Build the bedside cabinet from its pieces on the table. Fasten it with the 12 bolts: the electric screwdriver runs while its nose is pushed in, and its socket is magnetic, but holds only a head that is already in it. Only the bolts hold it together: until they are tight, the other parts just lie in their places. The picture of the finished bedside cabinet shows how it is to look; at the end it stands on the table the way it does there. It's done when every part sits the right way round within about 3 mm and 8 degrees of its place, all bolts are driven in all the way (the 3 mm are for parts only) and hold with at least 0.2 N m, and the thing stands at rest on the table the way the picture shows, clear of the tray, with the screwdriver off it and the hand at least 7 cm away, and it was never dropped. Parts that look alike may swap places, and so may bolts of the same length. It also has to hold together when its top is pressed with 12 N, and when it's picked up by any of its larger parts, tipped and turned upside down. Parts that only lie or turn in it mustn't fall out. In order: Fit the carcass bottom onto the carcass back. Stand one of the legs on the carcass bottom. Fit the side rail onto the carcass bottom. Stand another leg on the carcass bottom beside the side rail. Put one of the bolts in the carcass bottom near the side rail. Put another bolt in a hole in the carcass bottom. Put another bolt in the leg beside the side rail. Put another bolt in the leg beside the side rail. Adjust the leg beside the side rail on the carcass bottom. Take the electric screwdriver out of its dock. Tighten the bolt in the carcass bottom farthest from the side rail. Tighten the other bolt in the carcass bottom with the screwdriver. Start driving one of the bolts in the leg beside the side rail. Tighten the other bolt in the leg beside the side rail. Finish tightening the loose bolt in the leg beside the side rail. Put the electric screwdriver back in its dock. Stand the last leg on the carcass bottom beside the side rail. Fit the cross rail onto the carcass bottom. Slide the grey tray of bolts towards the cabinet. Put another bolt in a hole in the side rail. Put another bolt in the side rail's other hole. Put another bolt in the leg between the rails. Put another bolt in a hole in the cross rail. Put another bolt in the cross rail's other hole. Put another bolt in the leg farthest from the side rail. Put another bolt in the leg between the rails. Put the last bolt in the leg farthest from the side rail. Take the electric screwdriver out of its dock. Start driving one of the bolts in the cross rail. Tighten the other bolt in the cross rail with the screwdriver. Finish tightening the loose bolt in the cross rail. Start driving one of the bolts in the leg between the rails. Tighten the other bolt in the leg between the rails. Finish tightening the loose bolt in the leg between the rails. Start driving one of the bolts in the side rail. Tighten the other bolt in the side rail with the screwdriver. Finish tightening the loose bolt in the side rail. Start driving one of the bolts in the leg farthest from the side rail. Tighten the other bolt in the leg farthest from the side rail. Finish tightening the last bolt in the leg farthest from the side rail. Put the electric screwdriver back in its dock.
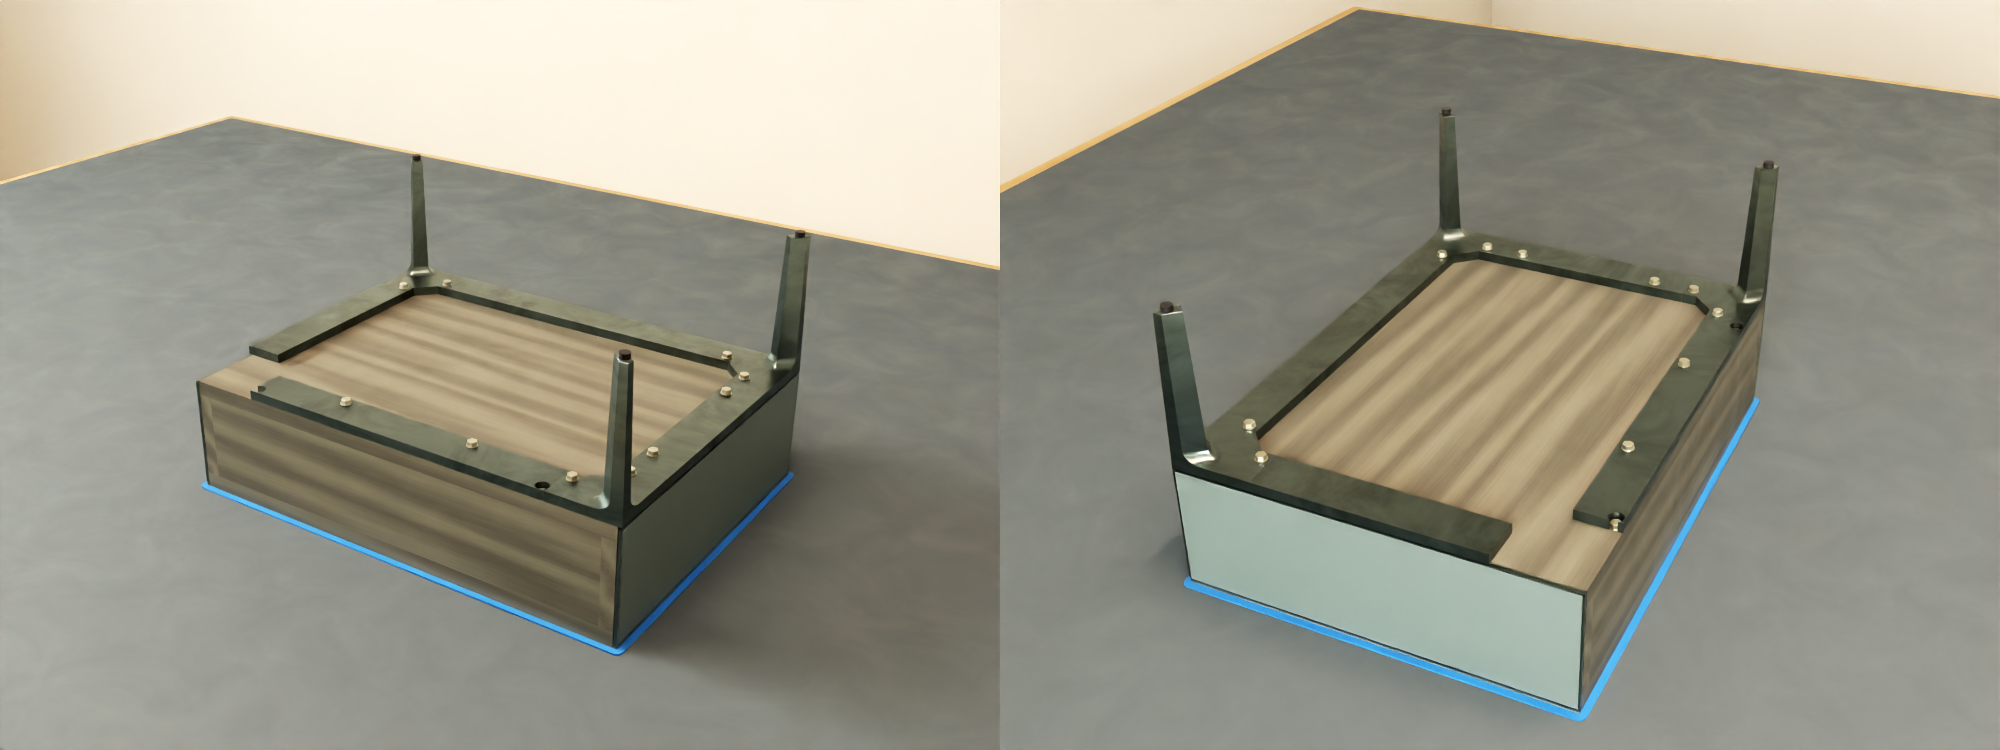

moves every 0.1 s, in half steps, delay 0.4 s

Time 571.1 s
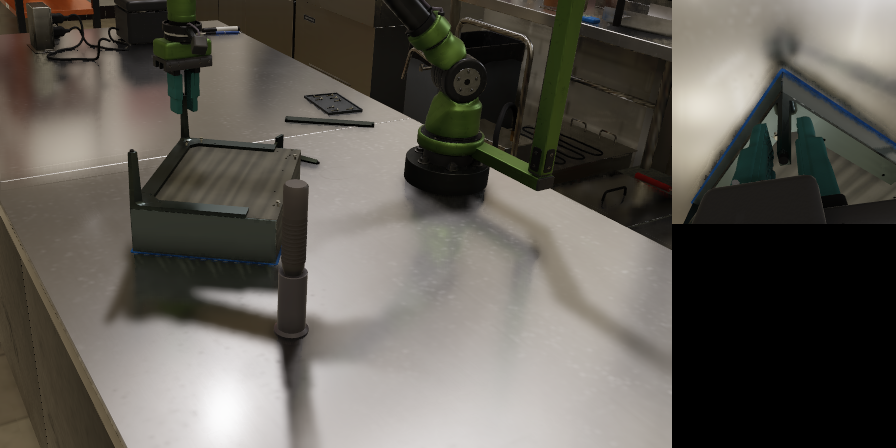C526 R437618594499600499577501564020e513542600

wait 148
R500496500
R500490500
R500480500
R502468498
R510458489498502500500
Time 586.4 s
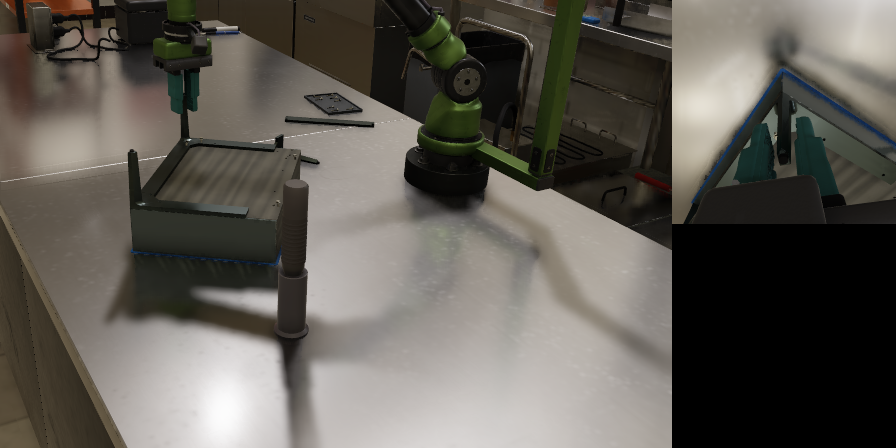C526 R437617594499600499577501564020e513542600

R519456473496504499500
R528462454496506499500
R537474435494508497500
R545484420492510497500
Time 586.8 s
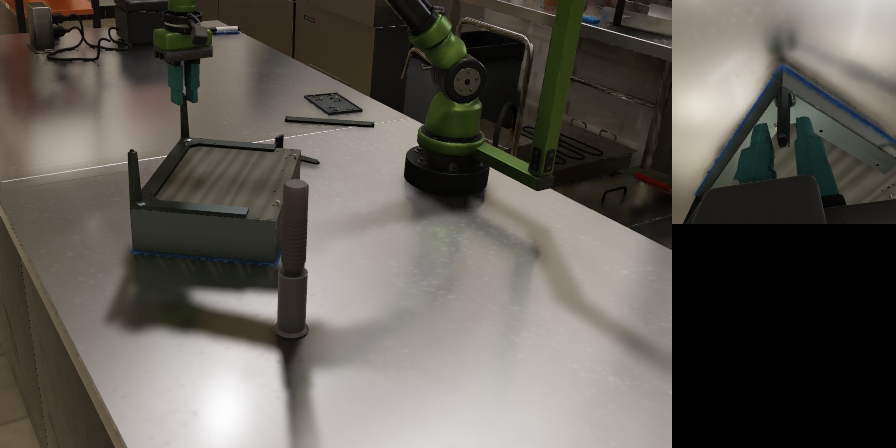C526 R437612594499600499577501564020e514541600

R553488409490512496500
R554490403490512496500
R550492403490514496500
R548494402488514496528
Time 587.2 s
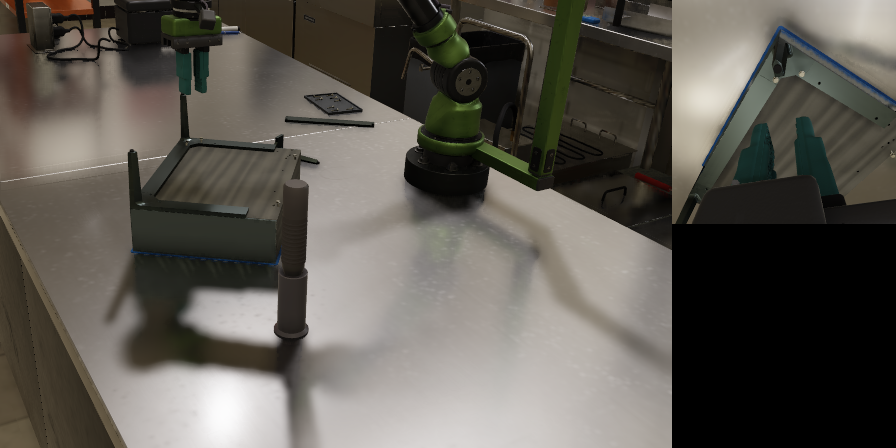C526 R444605583500600495580503560020e519537598

R550492405488514496500
R552490405490516496500
R547488406490518496500
R545490406490518496500
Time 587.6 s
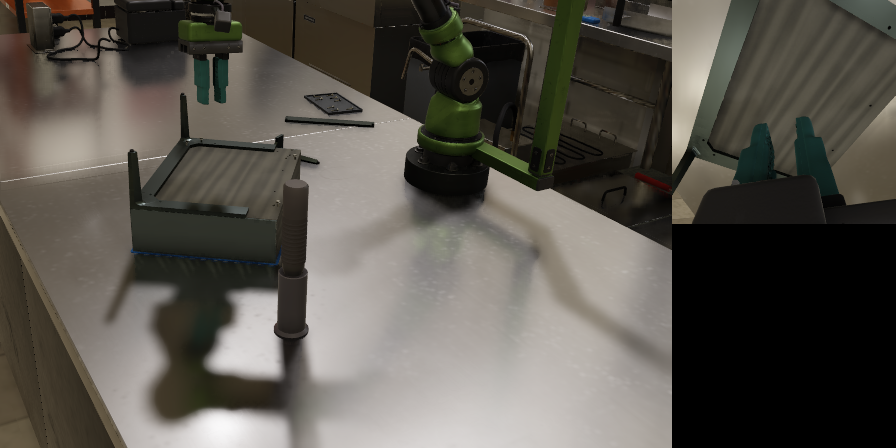C526 R455603562502599488586505551020e527533593

R548490402488516498500
R548490400488516498500
R546490402490518496500
R544492402491518494500
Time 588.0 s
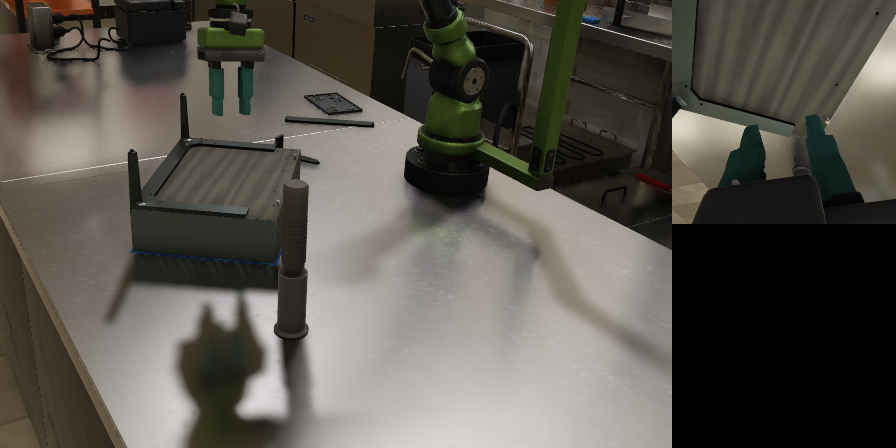C526 R466601542502598481591506540041e532532589

R541492399489518494500
R539490397488516496500
R537488399488516496500
R536488400487516494500
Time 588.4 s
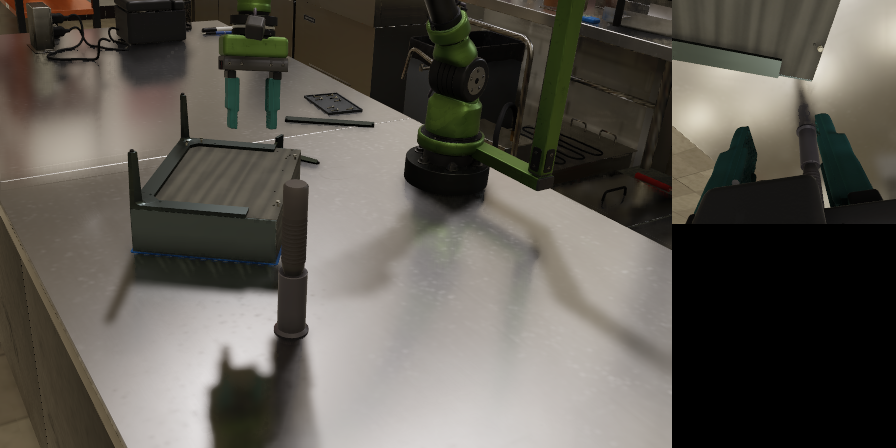C526 R477599521502596473596506528048e536532584

R536490402487516494500
R535490410488514496500
R529492422490512496500
R522494439490508496500
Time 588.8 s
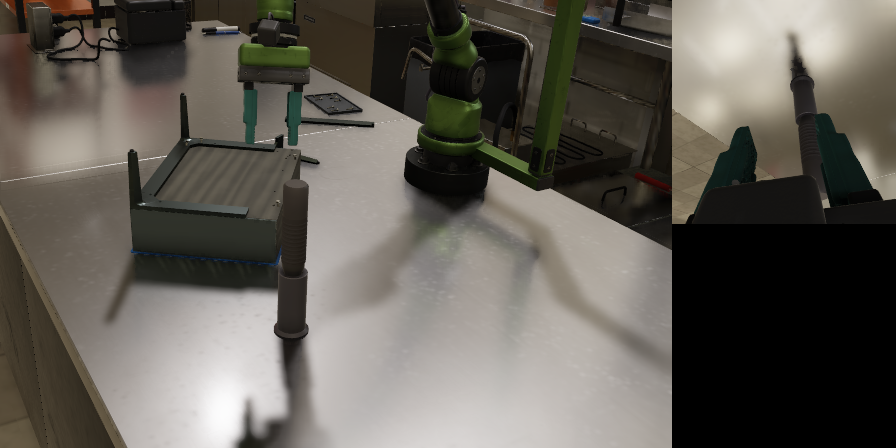C526 R485597499502594465599504515048e537535576

R517498460492504497500
R510500477
R504500490498502500500
hold
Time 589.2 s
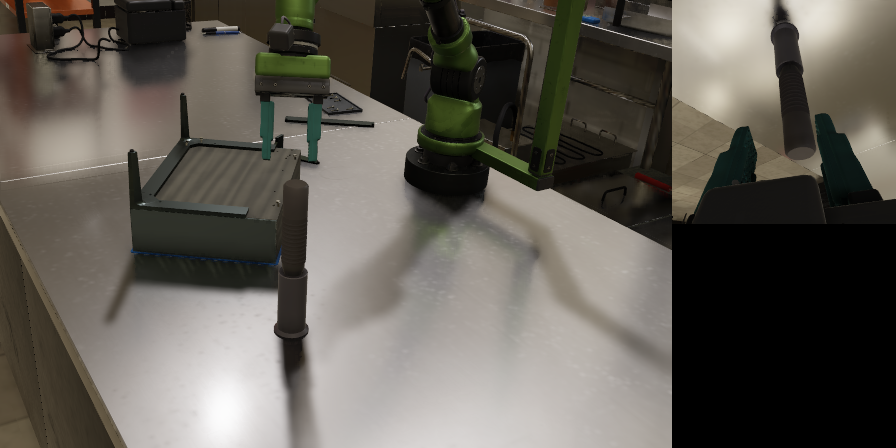C526 R492595481501591458600501505048e538540568

hold
hold
hold
hold
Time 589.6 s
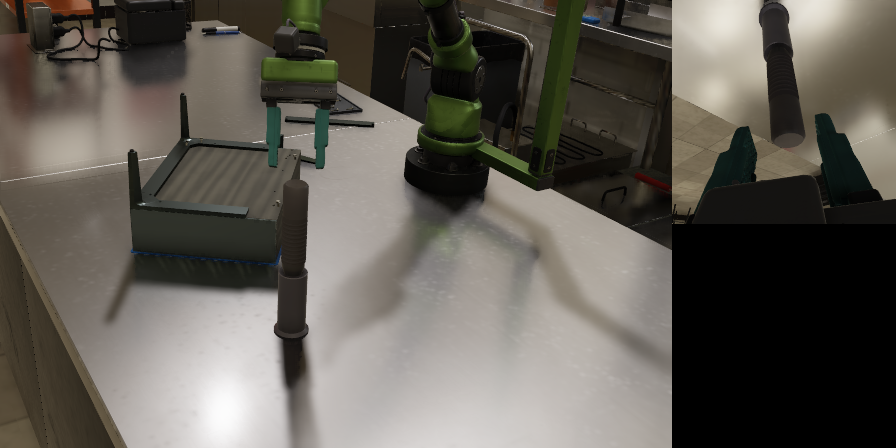C526 R494595477502590456600500503048e538542565

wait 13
R500504498
R501512494
R502522490
R500528486
R499534484
R499540482
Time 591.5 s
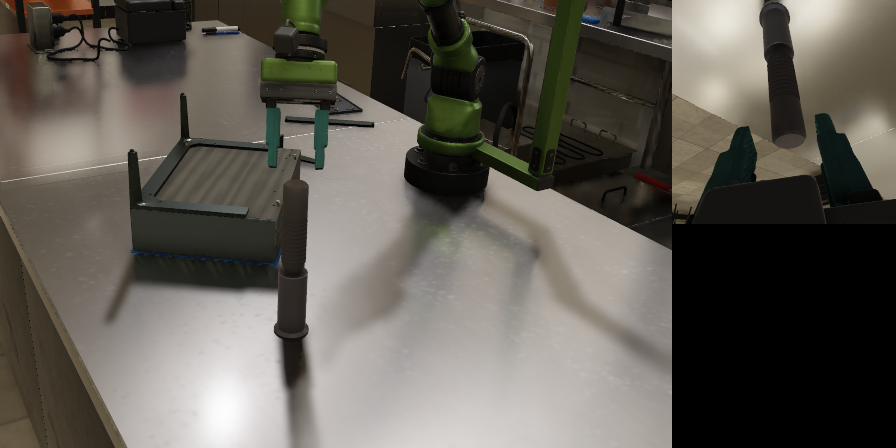C526 R494595476501590456600500503048e538542565

R501544480
R501544480
R501542480
R499538482
